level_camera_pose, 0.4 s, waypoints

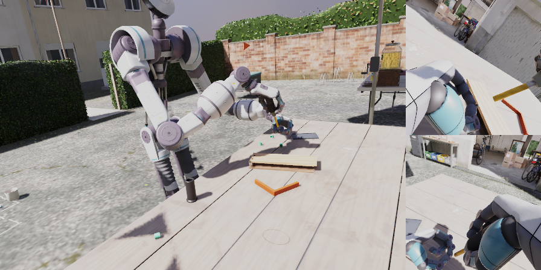R 323 334 1346, 22 92 32, 89 -5 -46, 25, tips 22 35 153, 33 79 153, 8 82 153. L 370 483 1389, -48 38 -79, -86 -2 51, 0, tips 25 -51 133, 28 -67 135, 9 -55 83. Base. Camera 1352, -3 31 95, 99 11 0
R581583586522592532589495454025t500500500i500500500m500500500 L593621597452538421414498551000t500500500i500500500m500500500 B500500500

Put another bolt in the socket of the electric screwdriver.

R581584587522593531588494454010t501527491i499490497m500488495 L592621597t501498499i501502499m500500499
